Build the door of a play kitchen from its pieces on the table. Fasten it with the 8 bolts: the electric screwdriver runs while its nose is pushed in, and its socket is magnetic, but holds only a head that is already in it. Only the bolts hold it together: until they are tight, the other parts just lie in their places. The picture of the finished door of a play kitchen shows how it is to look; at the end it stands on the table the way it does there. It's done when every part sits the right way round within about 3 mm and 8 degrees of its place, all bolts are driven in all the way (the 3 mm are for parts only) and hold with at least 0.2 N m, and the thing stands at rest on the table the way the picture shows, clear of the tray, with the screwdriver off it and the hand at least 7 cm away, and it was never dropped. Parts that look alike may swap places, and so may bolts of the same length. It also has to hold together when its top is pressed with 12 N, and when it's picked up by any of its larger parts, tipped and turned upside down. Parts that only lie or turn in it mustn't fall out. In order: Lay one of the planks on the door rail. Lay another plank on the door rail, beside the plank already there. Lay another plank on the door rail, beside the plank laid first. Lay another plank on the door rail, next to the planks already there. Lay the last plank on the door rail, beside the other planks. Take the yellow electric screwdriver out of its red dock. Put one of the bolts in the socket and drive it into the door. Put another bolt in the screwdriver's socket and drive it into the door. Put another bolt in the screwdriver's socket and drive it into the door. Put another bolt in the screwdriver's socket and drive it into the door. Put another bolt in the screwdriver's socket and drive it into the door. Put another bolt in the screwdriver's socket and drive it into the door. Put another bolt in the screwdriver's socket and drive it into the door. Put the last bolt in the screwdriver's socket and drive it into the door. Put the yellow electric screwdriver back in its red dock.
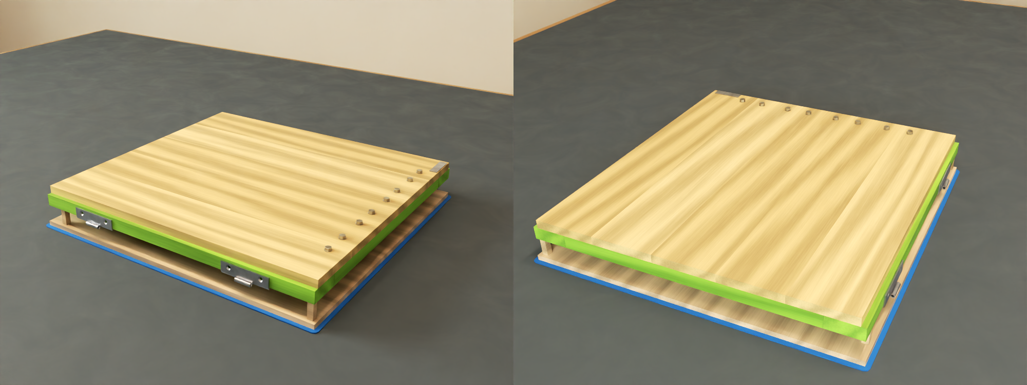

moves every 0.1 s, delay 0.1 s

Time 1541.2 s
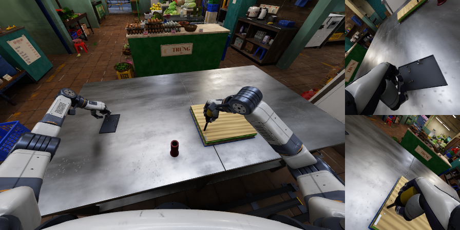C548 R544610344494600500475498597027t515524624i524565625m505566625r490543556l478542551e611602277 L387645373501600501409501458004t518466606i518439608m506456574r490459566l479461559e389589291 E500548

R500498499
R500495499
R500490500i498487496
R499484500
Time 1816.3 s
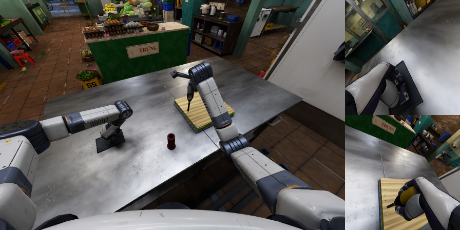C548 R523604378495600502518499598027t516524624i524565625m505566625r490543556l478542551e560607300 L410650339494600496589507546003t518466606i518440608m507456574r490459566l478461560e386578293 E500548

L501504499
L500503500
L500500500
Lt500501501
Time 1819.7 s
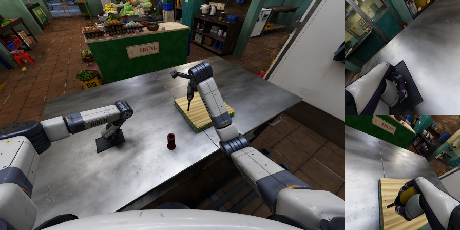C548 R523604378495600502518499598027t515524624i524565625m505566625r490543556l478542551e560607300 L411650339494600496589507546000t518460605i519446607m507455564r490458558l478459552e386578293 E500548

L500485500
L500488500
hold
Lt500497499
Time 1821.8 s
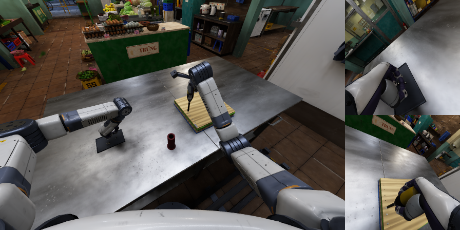C548 R523604378495600502518499598027t515524624i524565625m505566625r490543556l478542551e560607300 L411645339494600496589507546000t518460606i519447607m507455564r490458558l478459552e385577293 E500548

hold
hold
hold
hold
hold
hold
hold
Rt503529490
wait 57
Lt501497499
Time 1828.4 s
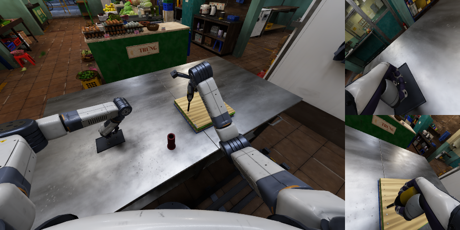C548 R523604378495600502518499598027t515524624i524565625m505566625r490543556l478542551e560607300 L411645339494600496589507546000t518460606i519447607m507455564r490458558l478459552e385577293 E500548

hold
hold
hold
hold
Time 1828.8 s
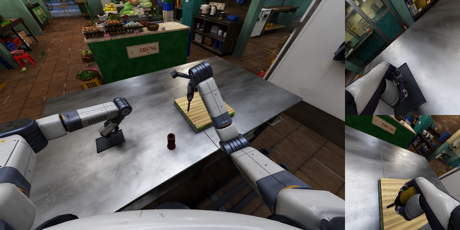C548 R523604378495600502518499598027t515524624i524565625m505566625r490543556l478542551e560607300 L411645339494600496589507546000t518459606i519446607m507455564r490458558l478459552e385577293 E500548

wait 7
L500498499
R499498499 L500493499
R498497498501499501500e507498501 L501486500e498488502
R497497498501499502500 L501482500500502500500e497482503
R498498498501499502500e509498501 L502481500501505500500e496481503
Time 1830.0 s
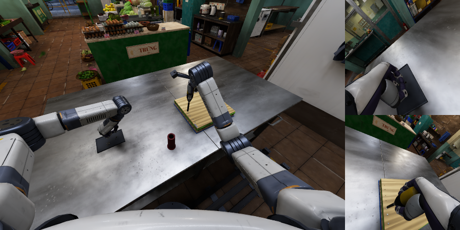C548 R522604377494600503517498599027t515524624i524565625m505566625r490543556l478542551e562607301 L411640339494600496589507545000t518459606i519446607m507455564r490458558l478459552e384572294 E500548

R496498497501499502500e509498501 L504484501501508500500e497483502
R496496497502499502500 L505487503501510500500
R495496496502498503500e507498500 L505491504501511500500
R495497496501498503500e509498500 L505493504501512500500
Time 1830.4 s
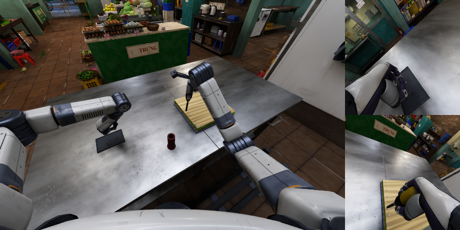C548 R520603376490599505515496599027t515524624i524565625m505566625r490543556l478542551e565606301 L413635340494600499594506532000t518459606i519446607m507455564r490458558l478459552e383567294 E500548

R494496496501498503500e508498500 L505494503501512500500
R493496496502498503500e507499500 L505495503501512500500
R494496496502498503500e508499499 L505495503501512500500
R494496495502498503500e508499499 L505495502501511500500
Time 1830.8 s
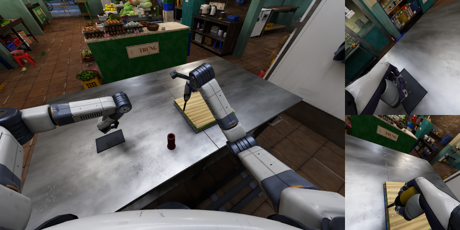C548 R518602375486599507512494599027t515524624i524565625m505566625r490543556l478542551e568606300 L415632342494600501599506515000t518459606i519446607m507455564r490458558l478459552e383565294 E500548

R494496495502498503500e508499499 L506495502502511500500
R494498495502498503500e508500499 L506496502502512500500
R495496496502498504500e508499499 L506495503501512500500
R494496495502498504500 L505495503501512500500
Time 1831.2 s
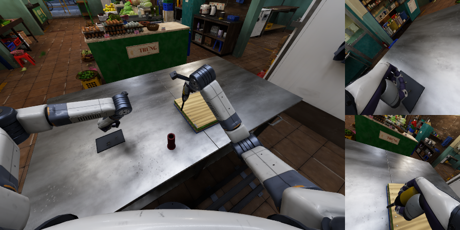C548 R515601373481598510510492599027t515524624i524565625m505566625r490543556l478542551e572606300 L417630343494600504600506499000t518459606i519446607m507455564r490458558l478459552e382563293 E500548

R494496495502498503500e504500498 L505496502501511499500
R494496495502498503500 L505496502502511500500
R494496496502498503500 L505495502502512500500
R494497496501498503500 L505495502501512500500
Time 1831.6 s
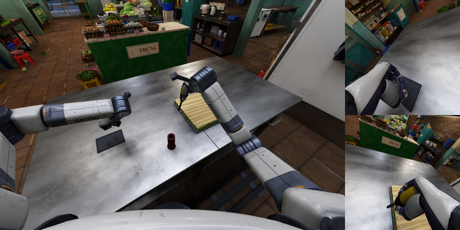C548 R512600371476596512507490599027t515524624i524565625m505566625r490543556l478542551e573607299 L420629344496600507598506482000t518459606i519446607m507455564r490458558l478459552e380562292 E500548

R493496496502498503500 L505495502501511500500
R494496496502498503500 L505494503501512499500
R495497495502498503500 L505495503501512499500
R495496495502498503500 L505495503502511500500
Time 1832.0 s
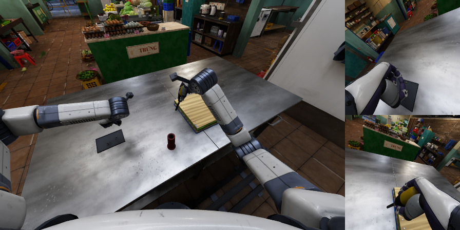C548 R509599370472595514505487599027t515524624i524565625m505566625r490543556l478542551e572608298 L422627345498600509594505465000t518459606i519446607m507455564r490458558l478459552e378561290 E500548

R495496496502499503500 L506495503502511500500e496493496
R494496496502499503500e500503498 L505494503501512499500
R494497495502498503500 L505495503501512499500
R494497495502498503500 L505496502501511499500e495496495
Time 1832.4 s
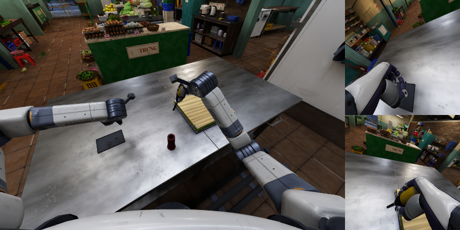C548 R507598368467593516503485599027t515524624i524565625m505566625r490543556l478542551e572610296 L424625347500599511586506450000t518459606i519446607m507455564r490458558l478459552e376559288 E500548

R494495497502498504500e499503497 L506494503501512499500
R494496497501498504500 L506495502501512499500e495495494
R494495496502498503500e499501495 L505495502501512499500
R493498495502498503500 L504496502501511499500e494501492
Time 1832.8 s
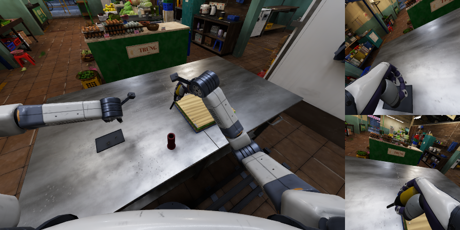C548 R504595367462591517501482598027t515524624i524565625m505566625r490543556l478542551e571611296 L427621348503599512577505436000t518459606i519446607m507455564r490458558l478459552e374555286 E500548

R493495495502498503500e500500494 L504494504501511499500t501497498
R494499495501498503500 L504497503500512499500e494502492
R495495496502498503500e501501495 L505494504501512499500
R494498495502498503500 L505496503501512499500i500503499e495501492
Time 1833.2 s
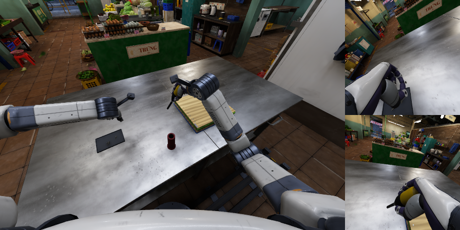C548 R502594365458589518500480598027t515524624i524565625m505566625r490543556l478542551e571611295 L428620349506599512566505425000t519459606i519447607m507455564r490458558l478459552e373554283 E500548

R494495495503498503500 L505493504501512499500
R494499495502498503500 L505496502500511499500
R494497496502498503500 L505493503501511498500
R494497495502498503500 L505495503501512498500
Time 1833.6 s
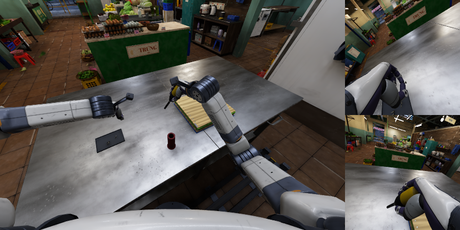C548 R499593364454586520498477597027t515524624i524565625m505566625r490543556l478542551e571614293 L431618351509599511553505415000t519460606i519447607m507455564r490458558l478459552e371554280 E500548

R493496495502498503500 L505495503501512499500
R494496495502498503500 L505495503501511499500
R494497496502498503500 L505495504501511498500
R495497496502498504500 L505496504501512497500
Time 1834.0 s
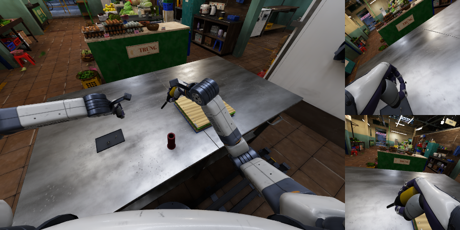C548 R496592362450584521496474596027t515524624i524565625m505566625r490543556l478542551e570615292 L433616352513599511538505408000t519460606i519447607m507455564r490458558l478459552e369553277 E500548

R494497496502498504500 L506496504501512497500t500497498
R494496496502498503500 L506497503501511496500
R495496496502498503500 L506497503500511495500
R495497496502498503500e502500494 L506498504500510495500e498496496
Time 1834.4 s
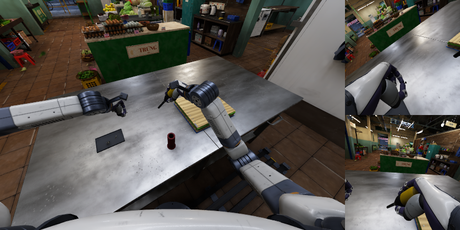C548 R493591360444580522495470595027t515524624i524565625m505566625r490543556l478542551e569617289 L436614354520598508520504402000t518460606i519447607m507455564r490458558l478459552e367553274 E500548

R495497496502498503500 L506499505500510494500
R495497496502498503500e506498498 L507501504499509493500
R495497495502498503500 L506502504499508492500
R494496496502498503500 L506502505499508491500
